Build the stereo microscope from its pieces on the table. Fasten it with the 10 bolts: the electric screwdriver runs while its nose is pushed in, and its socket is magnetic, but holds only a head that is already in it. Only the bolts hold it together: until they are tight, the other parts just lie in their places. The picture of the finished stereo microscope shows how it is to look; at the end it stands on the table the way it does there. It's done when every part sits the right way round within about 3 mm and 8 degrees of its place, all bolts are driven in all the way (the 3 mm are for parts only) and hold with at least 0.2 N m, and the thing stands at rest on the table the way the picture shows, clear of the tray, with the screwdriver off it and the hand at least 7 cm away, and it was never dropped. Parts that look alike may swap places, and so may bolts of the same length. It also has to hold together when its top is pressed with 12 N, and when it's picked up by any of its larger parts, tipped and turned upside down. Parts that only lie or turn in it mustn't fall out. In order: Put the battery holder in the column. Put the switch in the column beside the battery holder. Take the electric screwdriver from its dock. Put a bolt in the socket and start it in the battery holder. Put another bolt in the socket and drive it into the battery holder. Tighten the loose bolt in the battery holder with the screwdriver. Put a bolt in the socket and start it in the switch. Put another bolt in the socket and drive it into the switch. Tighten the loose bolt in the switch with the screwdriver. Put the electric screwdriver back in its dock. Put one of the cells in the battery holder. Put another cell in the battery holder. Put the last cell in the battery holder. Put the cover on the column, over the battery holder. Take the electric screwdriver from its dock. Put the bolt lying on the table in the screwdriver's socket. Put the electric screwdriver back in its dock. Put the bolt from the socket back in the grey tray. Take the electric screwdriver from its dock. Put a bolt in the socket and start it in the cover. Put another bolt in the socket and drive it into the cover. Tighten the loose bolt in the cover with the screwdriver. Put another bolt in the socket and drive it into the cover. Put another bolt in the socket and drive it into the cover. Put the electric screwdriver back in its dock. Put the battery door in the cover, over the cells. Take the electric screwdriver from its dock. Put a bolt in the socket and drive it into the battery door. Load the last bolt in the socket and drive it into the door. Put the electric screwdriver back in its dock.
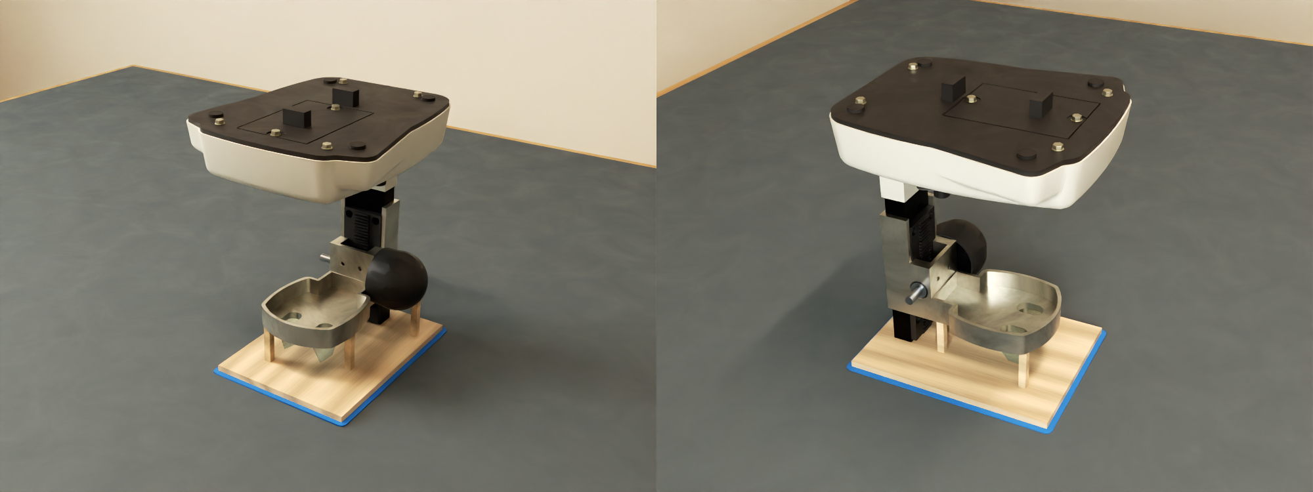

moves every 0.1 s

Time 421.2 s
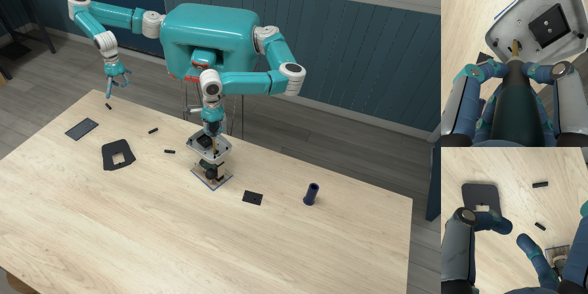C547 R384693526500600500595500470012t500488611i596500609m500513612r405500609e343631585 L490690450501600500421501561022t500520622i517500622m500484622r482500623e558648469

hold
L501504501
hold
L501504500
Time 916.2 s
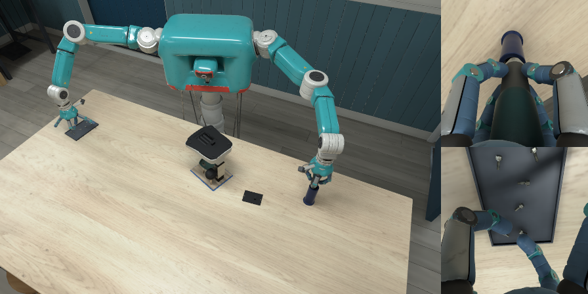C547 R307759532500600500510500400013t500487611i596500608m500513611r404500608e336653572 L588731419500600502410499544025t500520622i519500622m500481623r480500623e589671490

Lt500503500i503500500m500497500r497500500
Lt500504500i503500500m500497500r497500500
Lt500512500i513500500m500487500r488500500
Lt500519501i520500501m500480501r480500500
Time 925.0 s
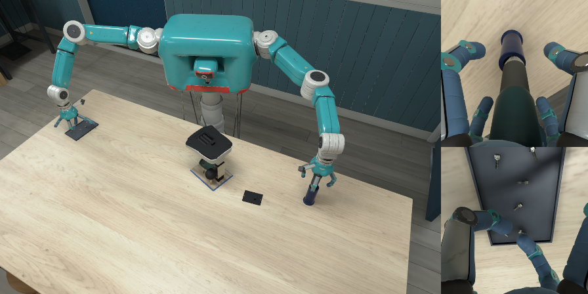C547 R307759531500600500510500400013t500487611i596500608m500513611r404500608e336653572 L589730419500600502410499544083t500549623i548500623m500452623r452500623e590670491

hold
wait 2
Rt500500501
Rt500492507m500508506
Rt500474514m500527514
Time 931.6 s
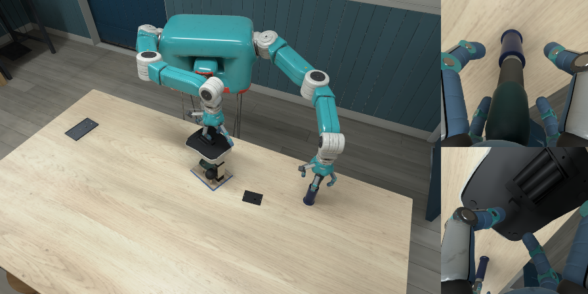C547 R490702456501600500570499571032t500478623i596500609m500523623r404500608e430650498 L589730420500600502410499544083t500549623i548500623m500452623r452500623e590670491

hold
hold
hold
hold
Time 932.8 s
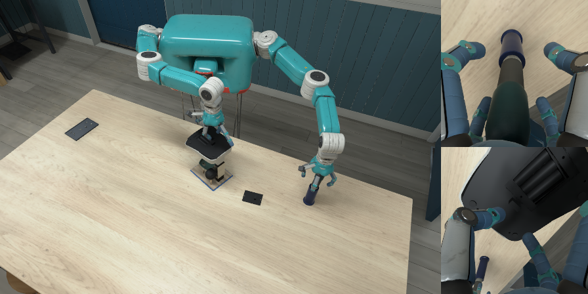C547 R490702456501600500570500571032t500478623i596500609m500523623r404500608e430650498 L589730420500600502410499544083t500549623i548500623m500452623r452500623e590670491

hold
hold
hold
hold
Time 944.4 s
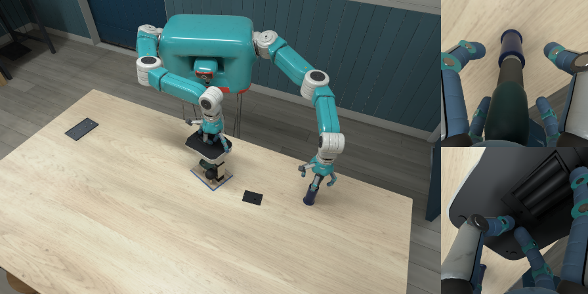C547 R489712456500600500569500572004t500491621i575500622m500509621r424500622e429656497 L589730420500600502410499544083t500549623i548500623m500452623r452500623e590670491

R499500501t500506496i507500496m500489493r494500497
Rt500494500i513500492m500504500r488500493
Rt500487502i515500491m500514503r485500491
R501498501t500482504i512500492m500520506r487500491
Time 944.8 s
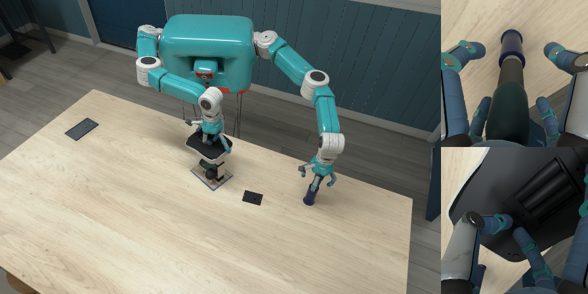C547 R488712456500600500569500572012t500484622i589500614m500509619r411500614e429656497 L589729420500600502410499544083t500549623i548500623m500452623r452500623e590670491

Ri508500494m500517505r490500492
Rt500496501i506500495m500515504r495500496
Rm500508502
Rm500502500r497500497
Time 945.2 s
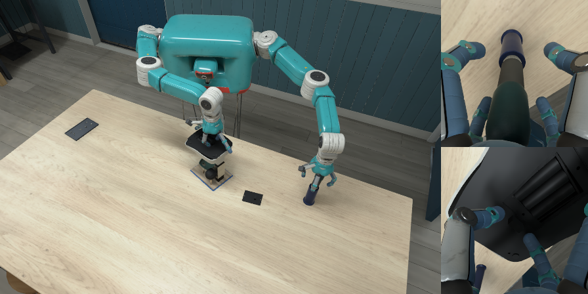C547 R489712456500600500569500572035t500477623i596500609m500525623r405500609e429656497 L589730420500600502410499544083t500549623i548500623m500452623r452500623e590670491

Rm500499500
Rm500498500r499500499
hold
hold
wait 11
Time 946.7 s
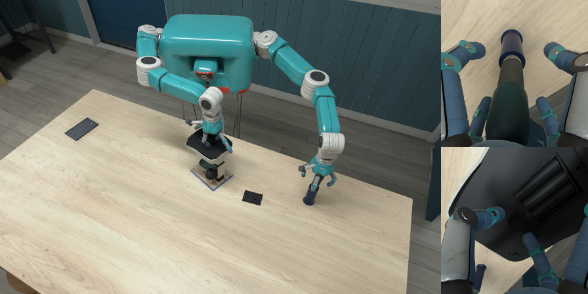C547 R489712456500600500569500572033t500477623i596500609m500523623r403500608e429656497 L589730420500600502410499544083t500549623i548500623m500452623r452500623e590670491

hold
hold
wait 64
R500499501
R500500501
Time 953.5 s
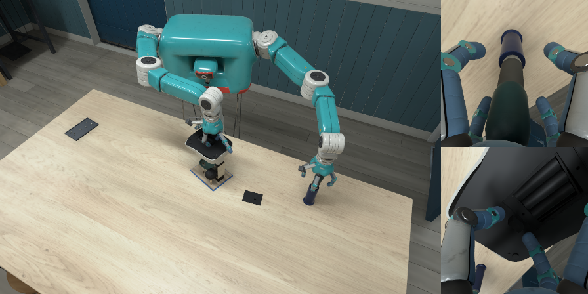C547 R489712456500600500569500572033t500477623i596500609m500523623r403500608e429656497 L589730420500600502410499544083t500549623i548500623m500452623r452500623e590670491

R500501501500499500500
R500502502
R500502502500499500500
R500501501
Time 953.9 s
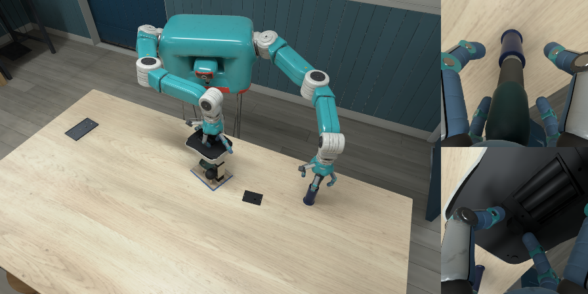C547 R489714457500600500569500573033t500477623i596500609m500523623r403500608e429656497 L589730420500600502410499544083t500549623i548500623m500452623r452500623e590670491

hold
hold
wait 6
Rt500506500m500494500
hold
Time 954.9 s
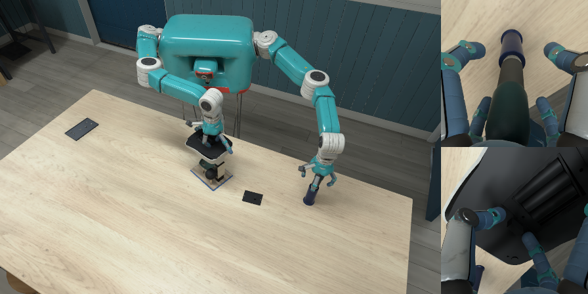C547 R489714457500600500568500573028t500480624i596500609m500521624r403500608e429657497 L589730420500600502410499544083t500549623i548500623m500452623r452500623e590670491

Rt500506500m500494500
Rt500506500m500494500
Rt500506500m500494500
Rt500506500m500494500
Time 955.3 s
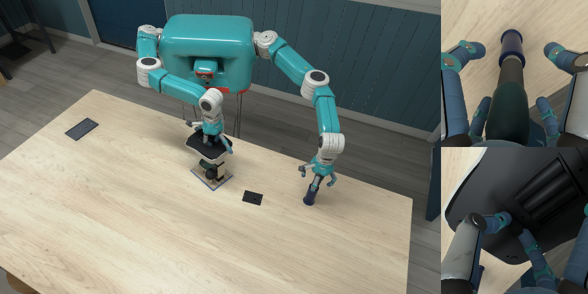C547 R489714457500600500568500573015t500486624i596500609m500515624r403500608e429657497 L589730420500600502410499544083t500549623i548500623m500452623r452500623e590670491

Rt500506499
Rt500504498i499500501m500494497r501500501
Rt500507495i496500504m500489493r504500504
Rt500508495i495500504m500486492r505500504
Rt500509496i495500504m500487494r505500504
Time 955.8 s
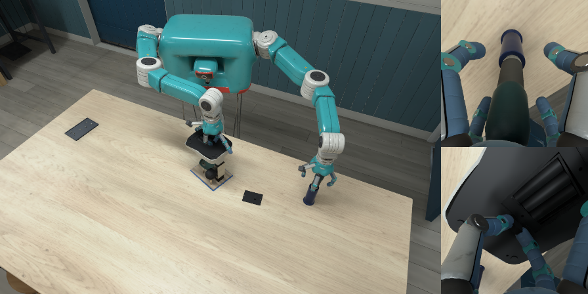C547 R489714456500600500568500573008t500489622i593500611m500511622r406500611e429656497 L589729420500600502410499544083t500549623i548500623m500452623r452500623e590670491

Ri495500504m500490496r505500504
Ri495500504m500489495r505500504
Ri494500504r505500504
Rt500505497i494500504r506500504
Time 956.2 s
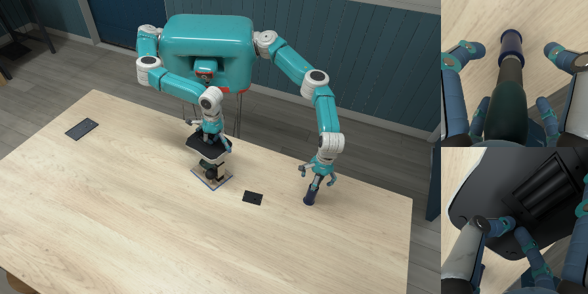C547 R489712457500600500568500573004t500492622i588500616m500509622r412500615e429656497 L589729420500600502410499544083t500549623i548500623m500452623r452500623e590670491

Ri495500503r505500503
Ri494500503
Ri495500503r504500502
Ri495500503r505500503
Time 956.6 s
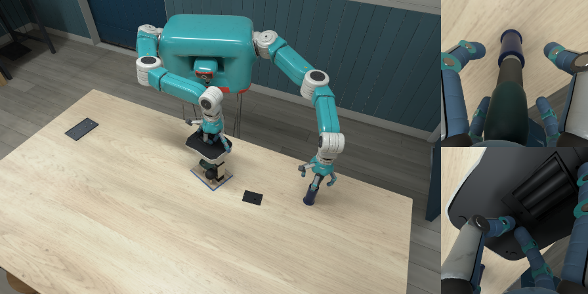C547 R489712457500600500568500573004t500492622i581500619m500509621r417500618e429656497 L589730420500600502410499544083t500549623i548500623m500452623r452500623e590670491

Ri496500502
Ri498500501r504500502
Rr502500501
Ri499500500
Rr501500500
hold
Ri499500501
Rr502500501
hold
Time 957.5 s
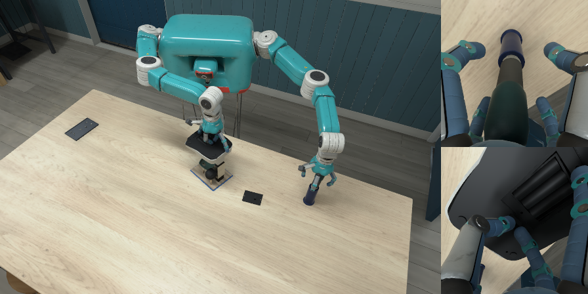C547 R489712457500600500568500573004t500492622i577500622m500509621r423500621e429656497 L589729420500600502410499544083t500549623i548500623m500452623r452500623e590670491

Ri499500500
Ri501500499
Ri501500499
Ri499500500
Ri499500500
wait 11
R500504500
R500503500
R500501500
R500499500
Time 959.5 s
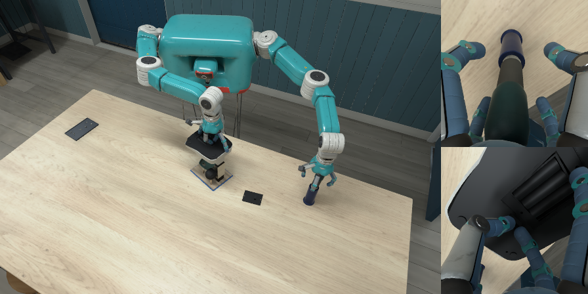C547 R489712457500600500568500573004t500492622i575500622m500509622r425500622e429656497 L589730420500600502410499544083t500549623i548500623m500452623r452500623e590670491

R500496500
R500492500
R501493501m500494497
hold
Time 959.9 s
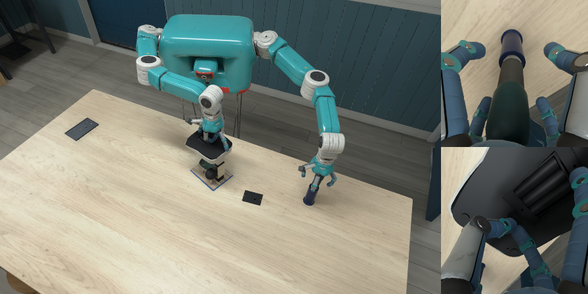C547 R489710456500600500568500573000t500494620i575500622m500504619r425500622e429655497 L589730420500600502410499544083t500549623i548500623m500452623r452500623e590670491

R500499501
hold
hold
R500498501
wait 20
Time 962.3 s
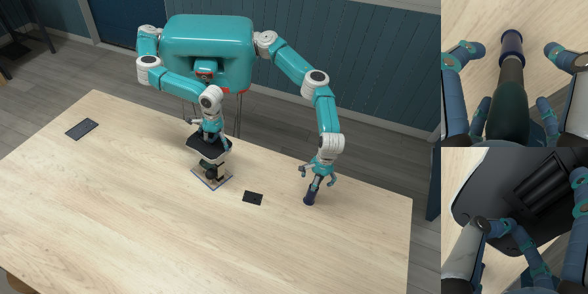C547 R489710456500600500568500573000t500494620i575500622m500504620r425500622e429655497 L589730420500600502410499544083t500549623i548500623m500452623r452500623e590670491

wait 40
R500497501t500503499i502500500m500496498r498500499
R500493501t500500501i508500496m500500501r491500495
R498490504t500493502i515500492m500508503r485500491
R494490510499501499500t500491502m500510503
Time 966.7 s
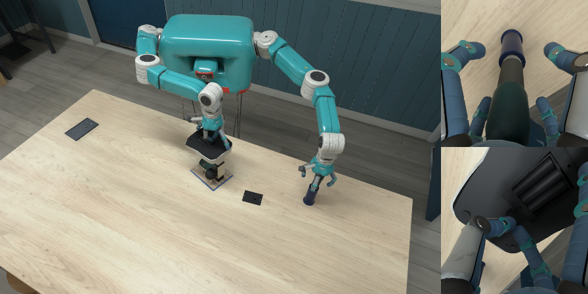C547 R488708457500600500568500573003t500491622i585500617m500507621r415500617e428653497 L589730420500600502410499544083t500549623i548500623m500452623r452500623e590670491

R488492516i511500492m500509502r489500493
R482495524498501498500i506500495r491500494
R479498528498502498500i506500495r493500495
R478499528498502498500i507500494
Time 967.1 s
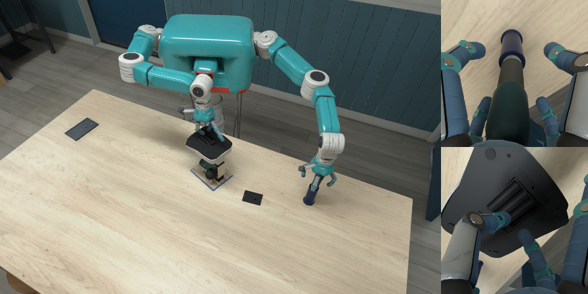C547 R480707467503600497570500571016t500485623i592500612m500514623r405500610e414651496 L589730420500600502410499544083t500549623i548500623m500452623r452500623e590670491

R479499526498502498500
R480499526498502497500i502500498
R481500525498502498500
R484502521499502498500
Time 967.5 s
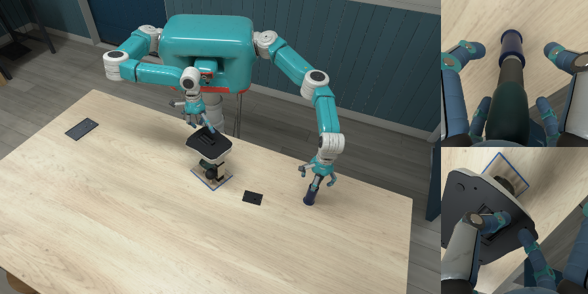C547 R472707478506600493572500569016t500485623i596500609m500515623r404500609e400649498 L589729420500600502410499544083t500549623i548500623m500452623r452500623e590670491

R489507515
R495513507500500500500
R499516502
R502514501500500500500
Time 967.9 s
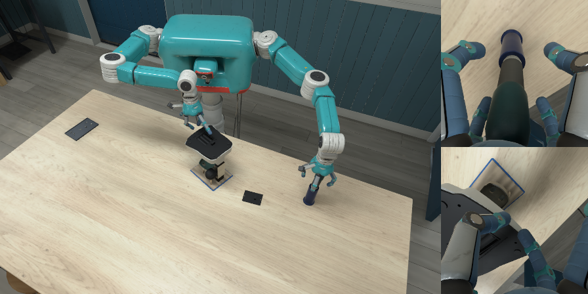C547 R470713480507600493573500569016t500485623i596500609m500515623r404500609e396652498 L589730420500600502410499544083t500549623i548500623m500452623r452500623e590670491

R502510500
R501506500
R500504500
hold
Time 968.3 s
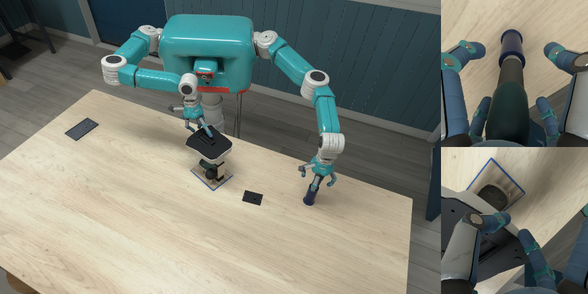C547 R470716480507599493573500569016t500485623i596500609m500515623r404500609e396654498 L589730420500600502410499544083t500549623i548500623m500452623r452500623e590670491

hold
hold
hold
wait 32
R501498500
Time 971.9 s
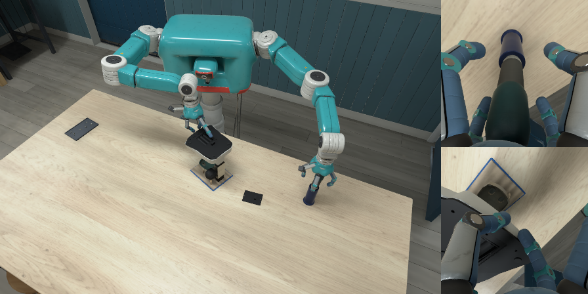C547 R470716480507599493573500569016t500485623i596500609m500515623r404500609e396654498 L589730420500600502410499544083t500549623i548500623m500452623r452500623e590670491

R501498498
R501498498
R501499499
R501499500
